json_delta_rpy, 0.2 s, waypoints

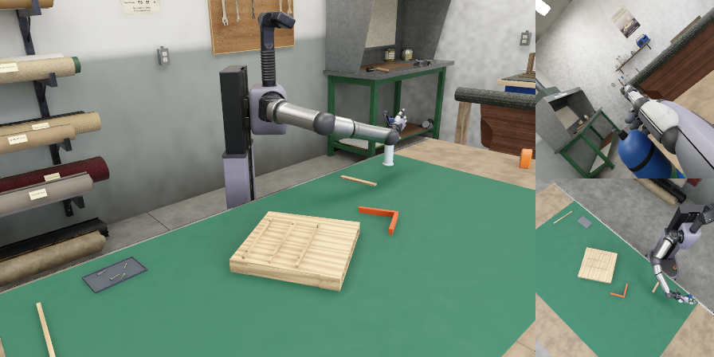R 586 -37 203, -34 94 8, 94 34 3, 0, tips 54 80 67, 19 67 88, 4 70 93, -11 66 89. Base. Camera 258 -1896 654, -11 92 -37, 99 10 -4

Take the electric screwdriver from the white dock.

{"arm": {"position": {"x": -13.4, "y": -1.0, "z": -12.9}, "rotation": {"roll": -0.1, "pitch": 0.0, "yaw": 0.0}, "index": {"index_x": 0.0, "index_y": -0.1, "index_z": 0.0}, "middle": {"middle_x": 0.0, "middle_y": -0.1, "middle_z": -0.1}, "ring": {"ring_x": 0.3, "ring_y": -0.5, "ring_z": 0.1}}, "base": {"forward": -0.1, "left": -0.1, "turn_left": 0.0}}
